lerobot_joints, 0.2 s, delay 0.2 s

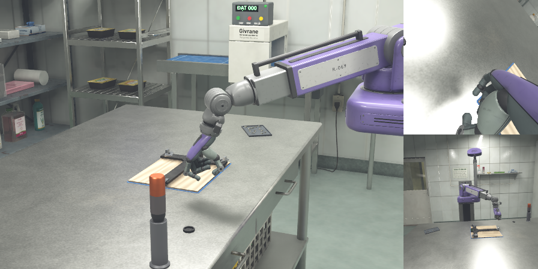R joints -38 76 84 -6 -62 24, 504 364 64, -36 -10 -93, 89 27 -37, 18, tips 17 22 105, 17 74 105, 6 36 87, -9 31 78, -18 32 70. Torso joints 684. Base. Camera -70 1789 652, 37 -89 -28, -92 -38 -1
{"j1.pos": -38.3, "j2.pos": 76.3, "j3.pos": 83.5, "j4.pos": -5.8, "j5.pos": -61.9, "j6.pos": 23.7, "grip.pos": 20, "thumb_x.pos": 17.0, "thumb_y.pos": 22.0, "thumb_z.pos": 105.1, "index_x.pos": 16.8, "index_y.pos": 74.3, "index_z.pos": 105.4, "middle_x.pos": 6.3, "middle_y.pos": 36.3, "middle_z.pos": 86.9, "ring_x.pos": -8.6, "ring_y.pos": 31.5, "ring_z.pos": 78.2, "little_x.pos": -18.1, "little_y.pos": 32.3, "little_z.pos": 70.4, "t1.pos": 684.4, "forward.pos": 0.0, "left.pos": 0.0, "turn_left.pos": 0.0}

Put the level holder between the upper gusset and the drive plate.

{"j1.pos": -47.2, "j2.pos": 77.3, "j3.pos": 122.6, "j4.pos": -10.9, "j5.pos": -70.7, "j6.pos": 50.3, "grip.pos": 20, "thumb_x.pos": 17.0, "thumb_y.pos": 21.8, "thumb_z.pos": 105.2, "index_x.pos": 16.8, "index_y.pos": 74.4, "index_z.pos": 105.4, "middle_x.pos": 5.8, "middle_y.pos": 36.0, "middle_z.pos": 86.2, "ring_x.pos": -9.1, "ring_y.pos": 30.8, "ring_z.pos": 78.0, "little_x.pos": -17.6, "little_y.pos": 32.1, "little_z.pos": 70.0, "t1.pos": 684.4, "forward.pos": 0.2, "left.pos": -0.1, "turn_left.pos": 0.0}
